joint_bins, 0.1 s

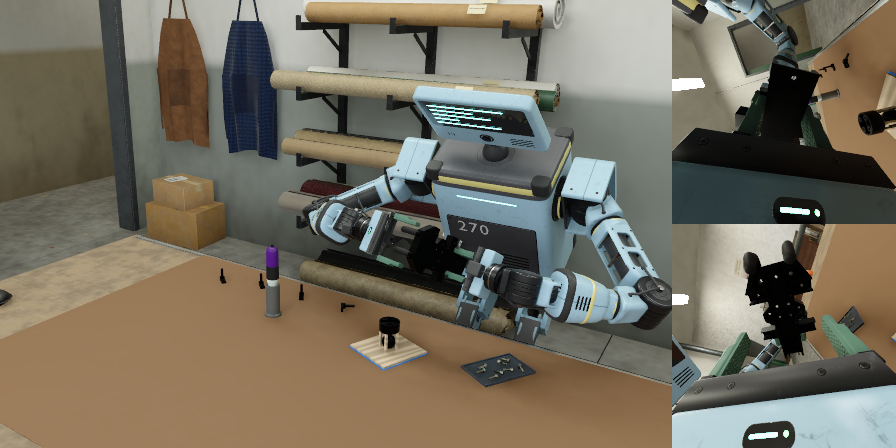R joints 69 57 -42 125 -56 25 -171, 465 -93 262, 26 96 0, 48 -13 -87, 100. L joints 82 41 -58 107 144 -51 -14, 435 16 230, -26 -97 -1, 48 -12 -87, 47. Torso joints 361. Base. Camera 1860 594 822, -80 -51 -31, -54 84 2

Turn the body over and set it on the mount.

128 128 128 128 128 128 128 232 128 128 128 128 128 128 128 87 128 128 120 128
